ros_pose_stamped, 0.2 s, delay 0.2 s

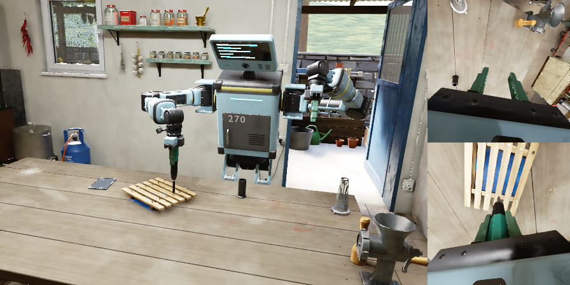R 508 -266 204, -1 0 -100, -100 6 1, 29. L 455 330 442, 42 0 -91, 91 0 42, 44. Base. Camera 1877 246 691, -94 -22 -26, -24 97 3
right_pose: {position: {x: 0.5085, y: -0.2656, z: 0.2044}, orientation: {x: 0.684, y: -0.730, z: -0.002, w: 0.006}}
right_gripper: {position: 0.0292}
left_pose: {position: {x: 0.4554, y: 0.3305, z: 0.4416}, orientation: {x: 0.691, y: 0.690, z: 0.153, w: 0.153}}
left_gripper: {position: 0.0438}
base: {forward: 0.0000, left: 0.0000, turn_left: 0.000}

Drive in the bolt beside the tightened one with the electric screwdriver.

right_pose: {position: {x: 0.5097, y: -0.2664, z: 0.1941}, orientation: {x: 0.683, y: -0.730, z: 0.001, w: -0.001}}
right_gripper: {position: 0.0003}
left_pose: {position: {x: 0.4571, y: 0.3302, z: 0.4412}, orientation: {x: 0.691, y: 0.690, z: 0.152, w: 0.153}}
